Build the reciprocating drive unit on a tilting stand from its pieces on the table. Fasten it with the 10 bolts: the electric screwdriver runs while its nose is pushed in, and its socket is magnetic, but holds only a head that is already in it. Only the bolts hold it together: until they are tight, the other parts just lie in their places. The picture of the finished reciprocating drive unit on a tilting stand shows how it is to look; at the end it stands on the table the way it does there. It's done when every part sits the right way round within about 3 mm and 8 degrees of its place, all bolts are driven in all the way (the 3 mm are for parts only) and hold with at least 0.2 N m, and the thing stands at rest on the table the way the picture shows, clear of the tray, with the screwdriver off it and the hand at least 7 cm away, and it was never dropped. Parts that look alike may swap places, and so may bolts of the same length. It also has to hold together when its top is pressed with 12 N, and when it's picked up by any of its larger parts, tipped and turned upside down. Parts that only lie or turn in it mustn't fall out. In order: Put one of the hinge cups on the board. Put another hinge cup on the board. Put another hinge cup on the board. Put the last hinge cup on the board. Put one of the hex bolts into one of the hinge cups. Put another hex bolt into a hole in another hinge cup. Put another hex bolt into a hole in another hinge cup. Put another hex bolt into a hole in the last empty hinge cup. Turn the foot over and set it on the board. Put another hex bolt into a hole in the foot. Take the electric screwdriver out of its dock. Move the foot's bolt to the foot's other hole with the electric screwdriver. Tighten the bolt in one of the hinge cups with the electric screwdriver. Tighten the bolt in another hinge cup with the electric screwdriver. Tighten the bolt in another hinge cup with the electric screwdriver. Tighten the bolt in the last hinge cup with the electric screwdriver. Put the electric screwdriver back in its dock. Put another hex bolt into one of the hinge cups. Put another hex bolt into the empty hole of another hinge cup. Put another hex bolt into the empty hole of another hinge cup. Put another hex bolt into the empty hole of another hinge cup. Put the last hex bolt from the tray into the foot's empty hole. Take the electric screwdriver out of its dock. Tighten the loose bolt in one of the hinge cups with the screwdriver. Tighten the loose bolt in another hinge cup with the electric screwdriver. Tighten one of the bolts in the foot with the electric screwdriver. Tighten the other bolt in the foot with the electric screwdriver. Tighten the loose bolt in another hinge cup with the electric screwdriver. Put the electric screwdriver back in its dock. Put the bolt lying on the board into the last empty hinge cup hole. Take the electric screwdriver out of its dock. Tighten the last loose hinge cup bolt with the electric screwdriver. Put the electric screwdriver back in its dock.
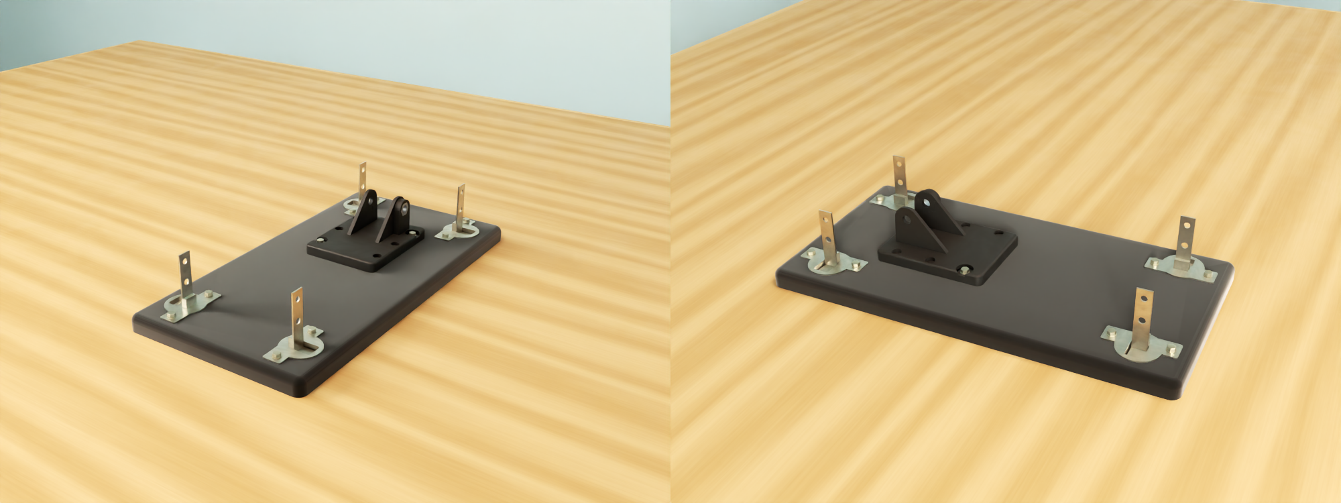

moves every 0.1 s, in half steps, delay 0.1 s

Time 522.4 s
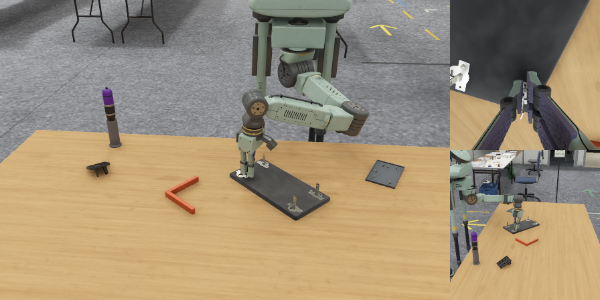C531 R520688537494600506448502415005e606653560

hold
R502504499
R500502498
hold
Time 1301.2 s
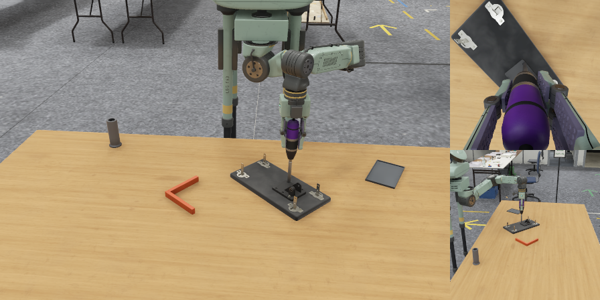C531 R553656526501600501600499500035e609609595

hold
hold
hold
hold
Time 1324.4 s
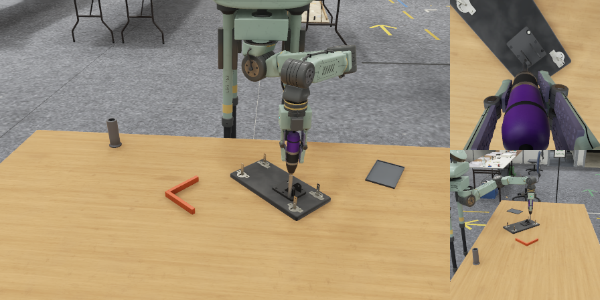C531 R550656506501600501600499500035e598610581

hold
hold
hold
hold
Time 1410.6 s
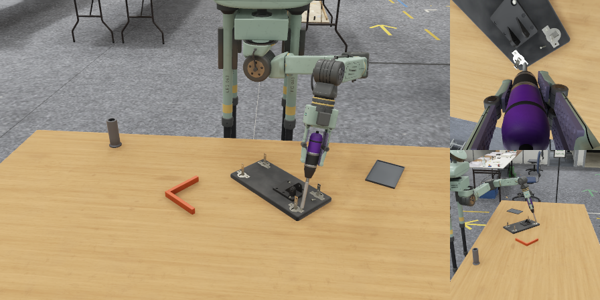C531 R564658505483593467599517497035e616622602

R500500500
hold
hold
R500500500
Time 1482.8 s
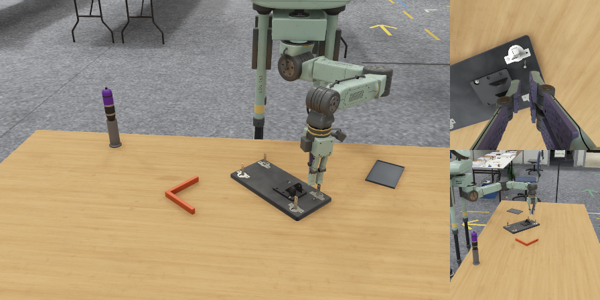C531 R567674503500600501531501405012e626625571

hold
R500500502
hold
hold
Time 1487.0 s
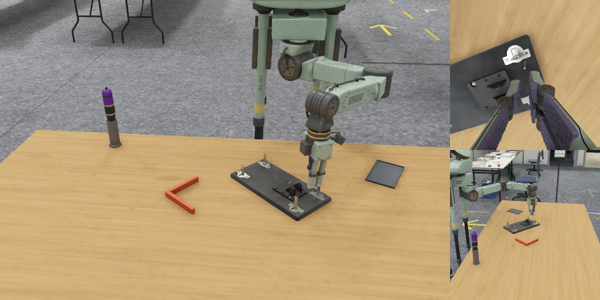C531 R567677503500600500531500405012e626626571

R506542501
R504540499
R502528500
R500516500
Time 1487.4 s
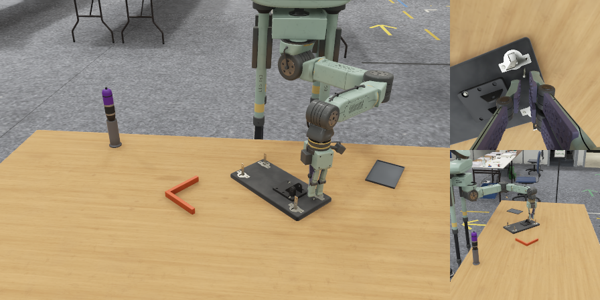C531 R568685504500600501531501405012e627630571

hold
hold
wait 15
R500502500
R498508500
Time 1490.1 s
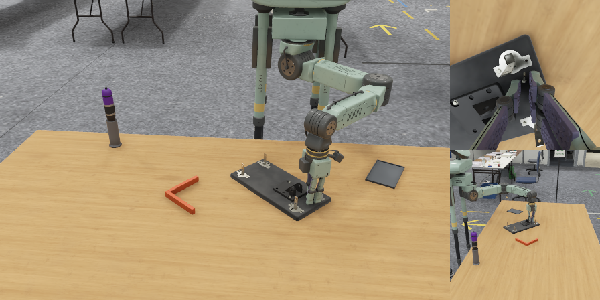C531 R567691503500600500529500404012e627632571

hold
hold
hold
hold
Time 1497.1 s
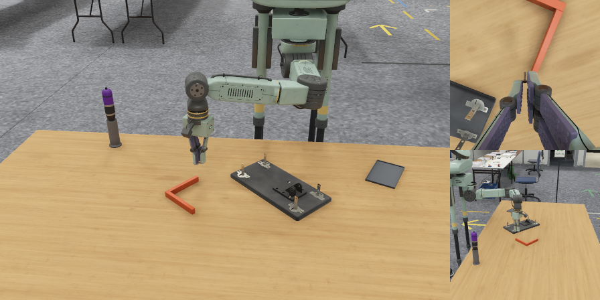C531 R478680535500600500418500557005e567628552

R479558509500528502500
R491540504500512502500
R498524501
R501512502
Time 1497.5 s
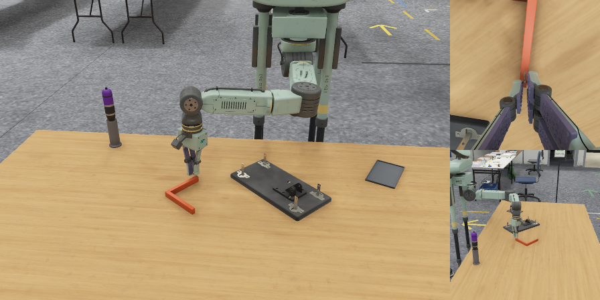C531 R476688536500600500423500564005e565633553

R502504500
hold
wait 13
R500502500
R498504500
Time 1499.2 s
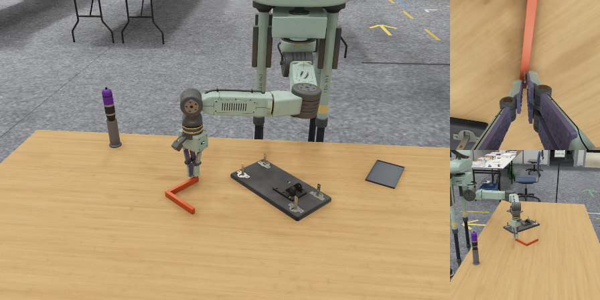C531 R476688536499600500423500564005e565634553

R498506501
R500506502
R500506502
R500504502
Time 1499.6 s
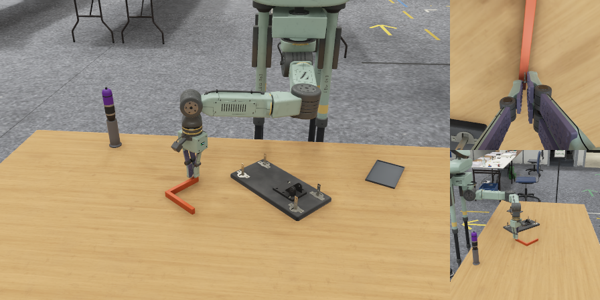C531 R476689537499600500423500564005e565634553

hold
hold
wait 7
R500500500500500500514
R500500500500500500506
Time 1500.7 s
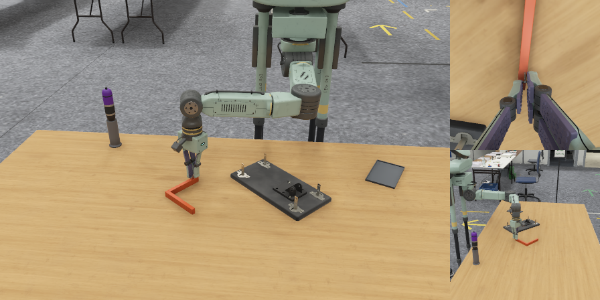C531 R476689537499600500423500564007e565634553

hold
hold
hold
R500496500
R500492500e500488500
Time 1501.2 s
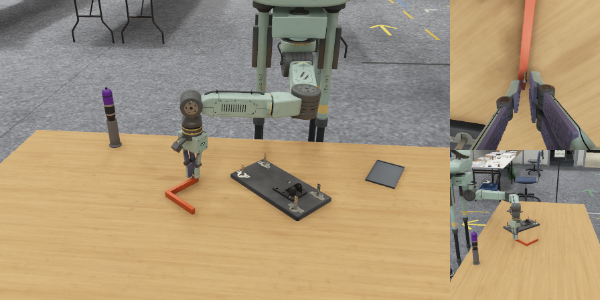C531 R476689537499600500423500564012e565634553

R500480500498500500500
R502472500495500503504
R502474500485500511500
R504480501474500522500
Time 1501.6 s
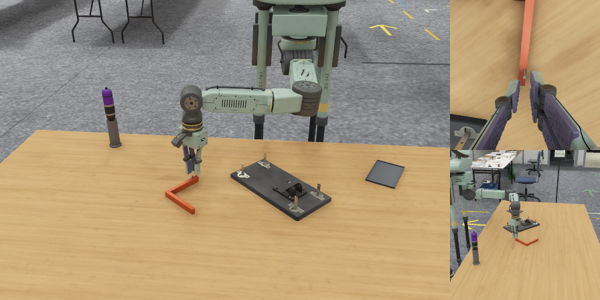C531 R476684537494600493423500564016e567631552

R505492505461500532497e580502501
R507502506454500538500
R508508508449500541500
R506504508448502543500
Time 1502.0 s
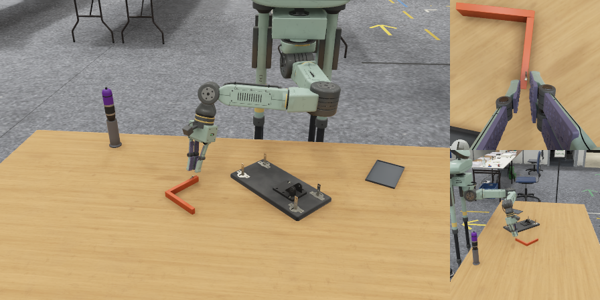C531 R477684538469587461423501564013e584633553

R506506510449502541500
R508504510449500541500
R508504510448500543500
R506504510450500543500
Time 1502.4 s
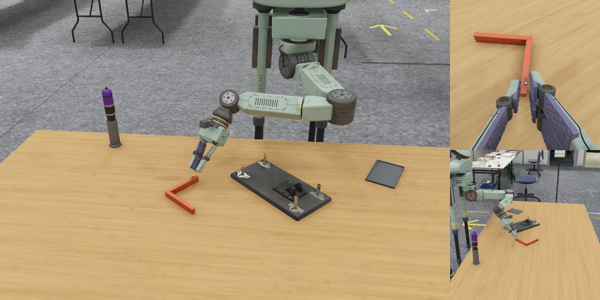C531 R479685540447555436423500564013e598644557

R504506507453500540500
R503508505459500533500
R498516500472500520500
R496522493485500509500
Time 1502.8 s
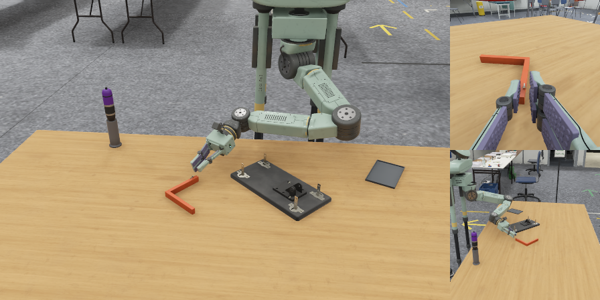C531 R479687541438528426423500564013e604661563

R494518492495500503500
R495512495
hold
hold
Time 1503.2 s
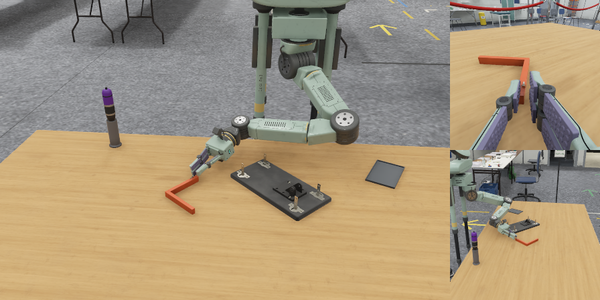C531 R478690540438526426423500564013e603663563

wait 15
R500500498
R499502494
R499502489
R495502488
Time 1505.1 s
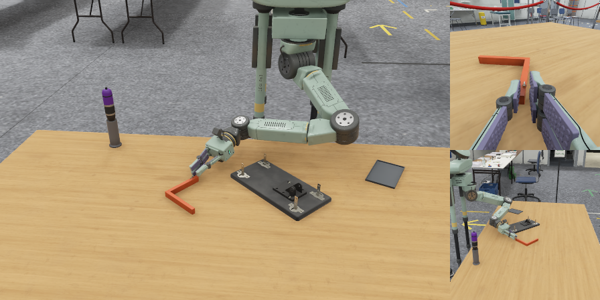C531 R478690539438526426423500564013e603663563

R493502488
R492504490
hold
R497502497
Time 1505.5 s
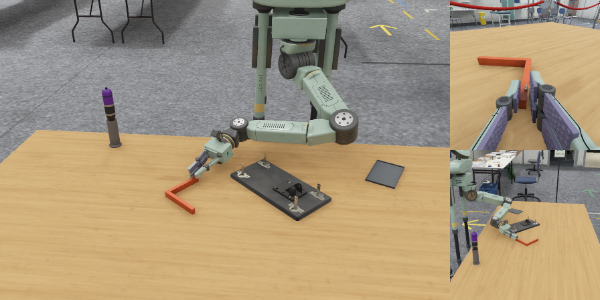C531 R477690537438526426423500564013e602663563

hold
hold
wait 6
R500500500500500500487
hold
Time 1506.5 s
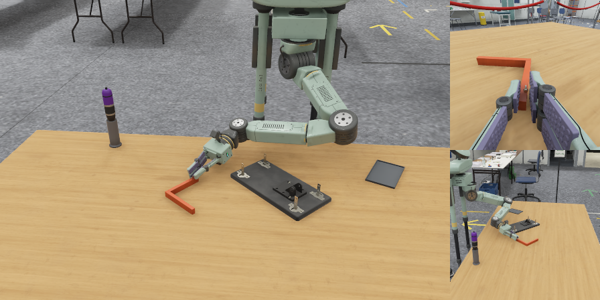C531 R476691537438526426423500564010e602663563

hold
hold
hold
hold
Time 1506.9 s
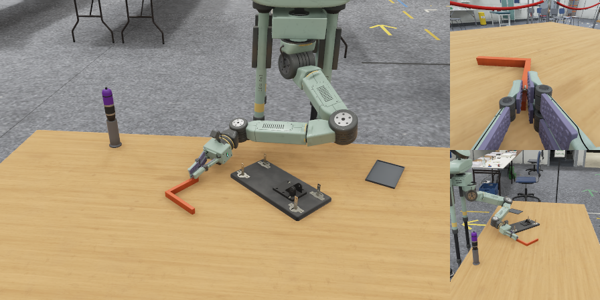C531 R476691537438526426423500564006e602663563

hold
hold
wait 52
R502498500
R502494500
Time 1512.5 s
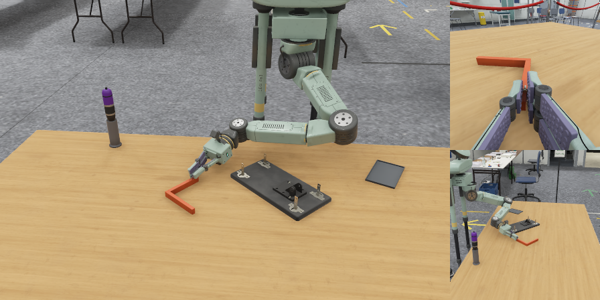C531 R476691537438526426423500564006e602663563

R502488500
R504476501
R506466499502500499500
R520458495511500490500
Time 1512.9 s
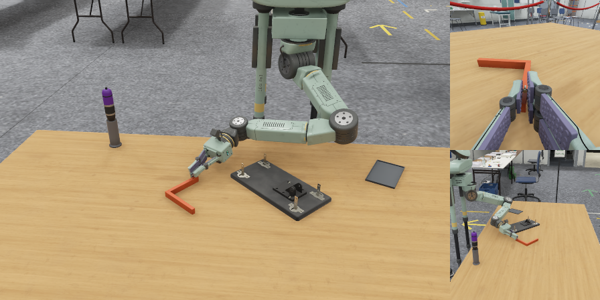C531 R477686537438526426423500564006e603660562

R534456488521502482500
R554456482531504475500
R567460477538504472500
R571464478542502471500e551366519
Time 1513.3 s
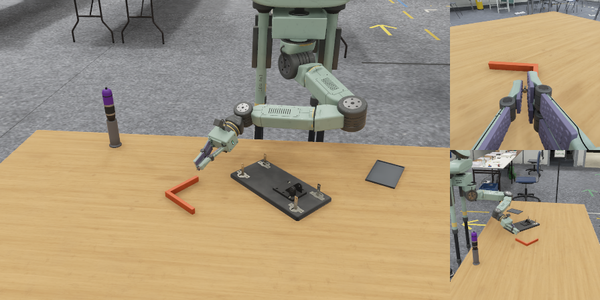C531 R487678534443549434424500565006e611639561

R571464478548498473500
R569466480552488480500
R567468477557480485500
R572478476559472486500
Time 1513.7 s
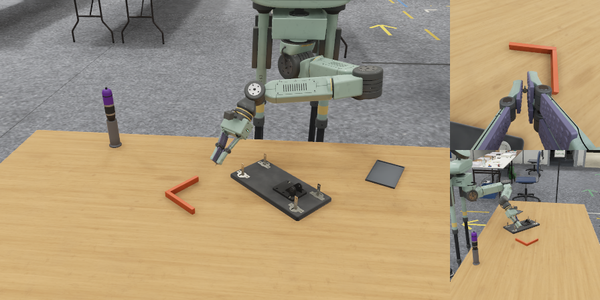C531 R500671530455574450421491560006e618617567

R574488477558468483500
R579496478556464481500
R584498477555462478500
R584502475551462476500
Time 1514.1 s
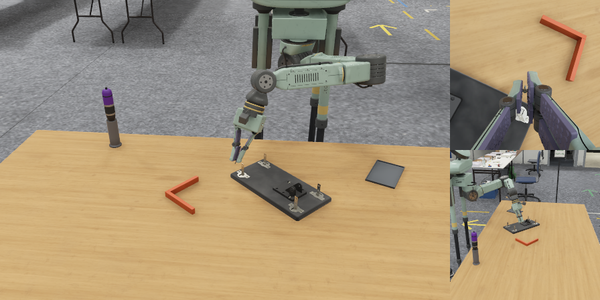C531 R515669526473593476408482535006e618613567

R582502475548462473500e472484487
R585502474544460472500
R582502475538458472500e474482489
R582504475526456478500
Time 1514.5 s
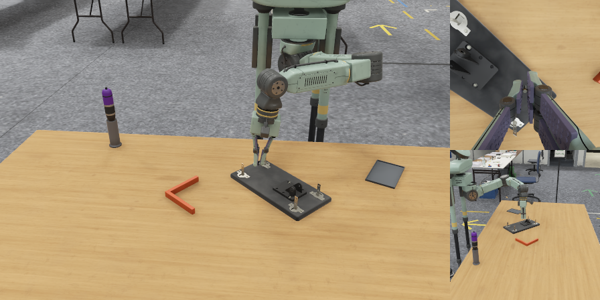C531 R534669520495600506400495500006e613610565

R581506473514456483500
R583508473507456489500e523496516
R581508471502456492500
R580510468499456494500
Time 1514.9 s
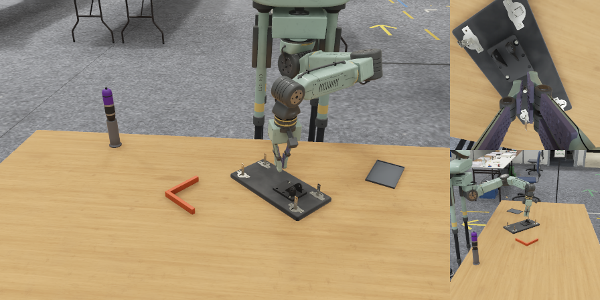C531 R548670515500599513404504473006e616609568

R578512468499456494500e527498517
R579516470499458494500
R581514471499458494500
R577518474499460494500e521504514
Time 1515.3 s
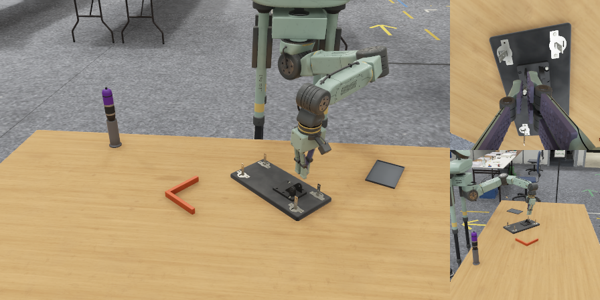C531 R567672508500599513419508442006e622609571

R565524477499464494500
R545534484499472496500
R527542492499484498500
R511542497e502514499
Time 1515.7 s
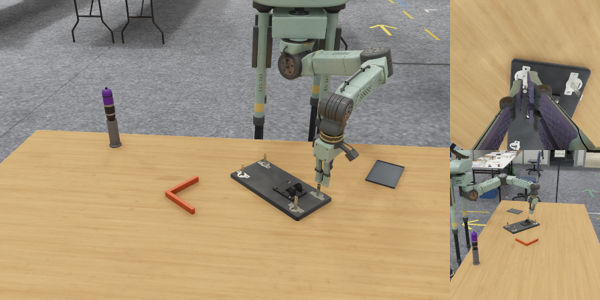C531 R577679504501599513432510427006e625612572

R504536499500498500500
R500522500
R500510500
hold
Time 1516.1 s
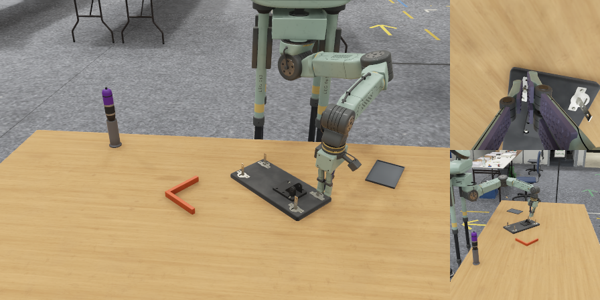C531 R577684504500599513433510427006e625614572

hold
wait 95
R500504502498500501500
R499508504495500503500
R499510506495500505500
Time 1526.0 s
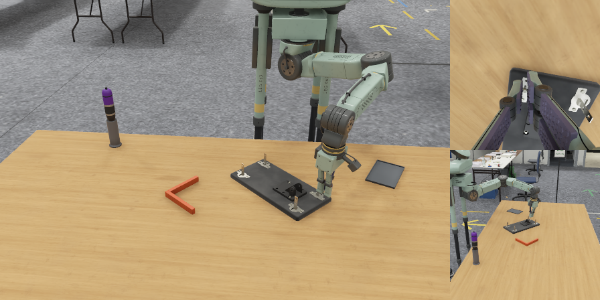C531 R577685504500599511433508427006e626614573

R499510504
R498512501
R500512500
R500510500
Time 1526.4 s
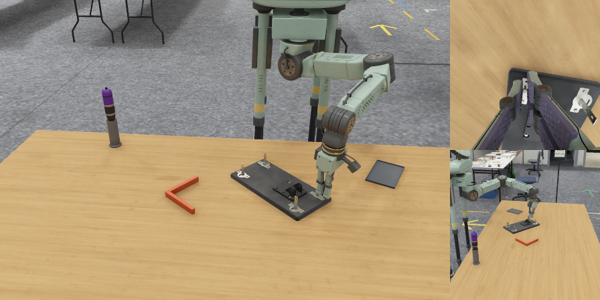C531 R577687505498599510432506427006e628616574

R500506500
R500506500
hold
R500504500
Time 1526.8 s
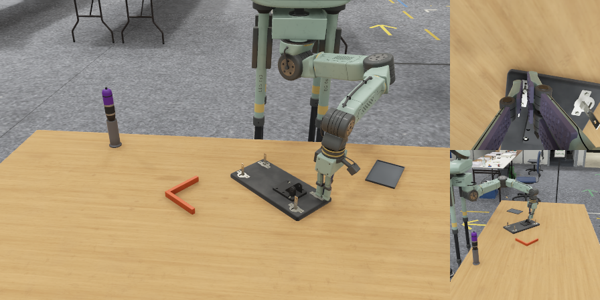C531 R577688505498599510432506426006e628617573

R502504500
hold
R500500500
hold
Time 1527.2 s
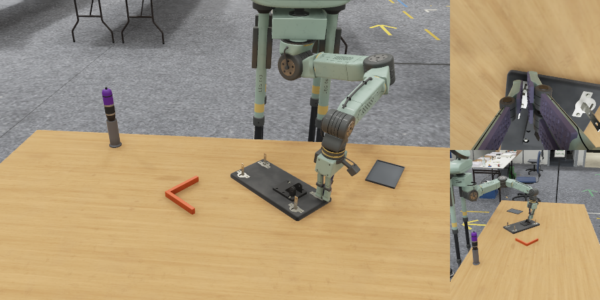C531 R577689505498599510432506426006e628617574

hold
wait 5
R502502500
hold
hold
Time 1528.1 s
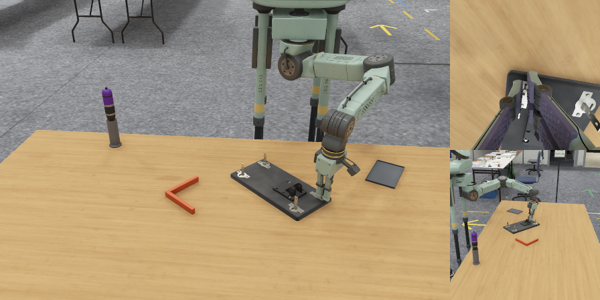C531 R577689505498600510432506426006e628617574

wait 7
R500504500
hold
R500506498
R501506496
R503506497
hold
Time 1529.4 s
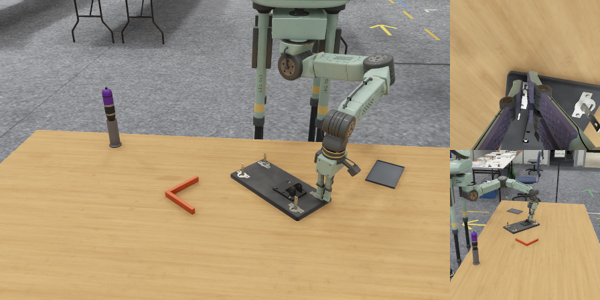C531 R577689504498599510432506426006e628617573

hold
R500500500
R500500500
R498500501
hold
R500498502
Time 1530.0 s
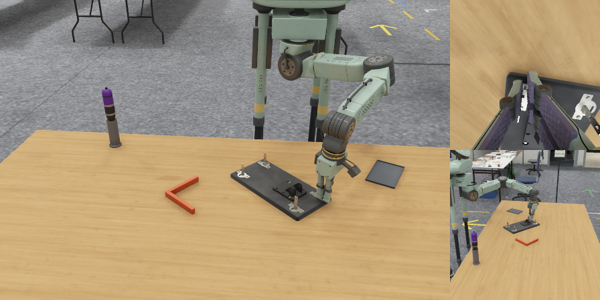C531 R577690504498600510433506426006e628617573

hold
R501498502
hold
hold
hold
R500500500
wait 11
R500502500
R500506500
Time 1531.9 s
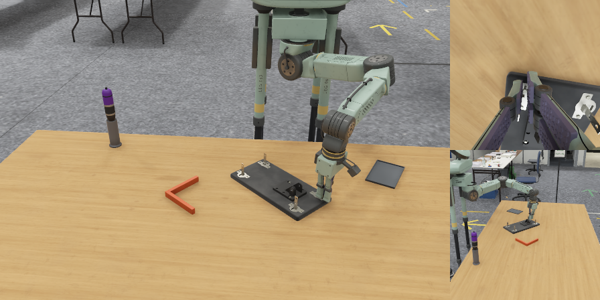C531 R577689505498600510432506426006e628617573

R500506498
R500506498
R500504500
R500504500
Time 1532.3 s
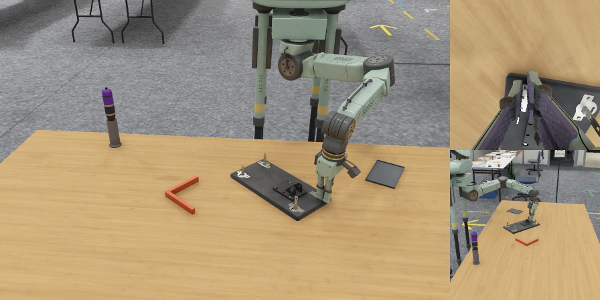C531 R577690504498599510432506427006e628618573

R500504500
hold
R500506500
hold
R500500500
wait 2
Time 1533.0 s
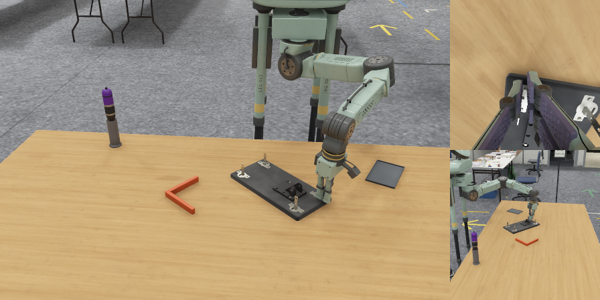C531 R577690504498599510432506426006e628618573

hold
hold
hold
hold
hold
hold
hold
R500502500
R500504498
R500506498
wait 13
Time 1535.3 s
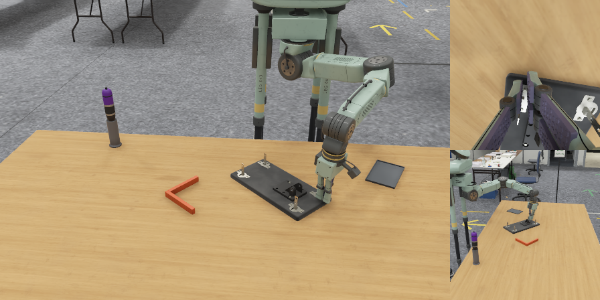C531 R577691504498599510432506426006e628619573

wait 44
R500504500
hold
hold
R502502500
hold
hold
R500502500
hold
R500502502
hold
hold
R500504502
hold
hold
hold
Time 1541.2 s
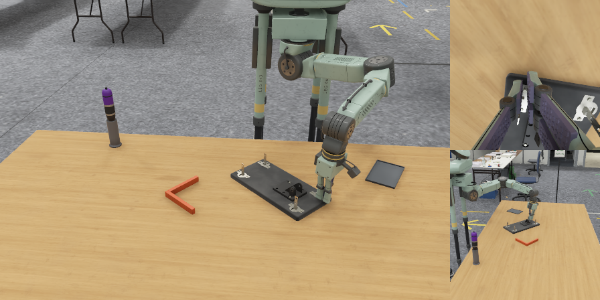C531 R577691504498600509433506426006e628618573

hold
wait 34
R498502500
R500502500
R500502500500500500514
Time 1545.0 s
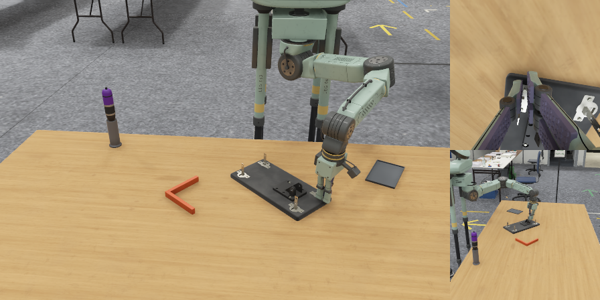C531 R577691504498599510432506426006e628619573

R500502500500500500504
R500500500
R498496500
R498492500
